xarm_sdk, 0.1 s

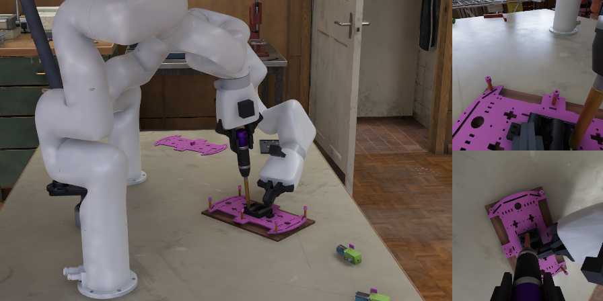R 379 -10 215, 12 11 -99, 91 39 15, 31. L 454 -1 56, -47 -76 -45, -85 53 0, 0. Camera 208 -1636 709, 8 95 -30, 100 -8 0
right.set_servo_cartesian([378.7, -10.3, 215.1, 171.2, -3.1, 113.6])
right.set_gripper_position(300)
left.set_servo_cartesian([454.0, -0.6, 56.0, -179.7, -63.1, -122.0])
left.set_gripper_position(0)

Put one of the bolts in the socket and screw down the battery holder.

right.set_servo_cartesian([379.7, -10.1, 215.1, 171.5, -2.9, 113.6])
right.set_gripper_position(180)
left.set_servo_cartesian([453.8, 0.2, 54.0, -180.1, -62.9, -121.6])
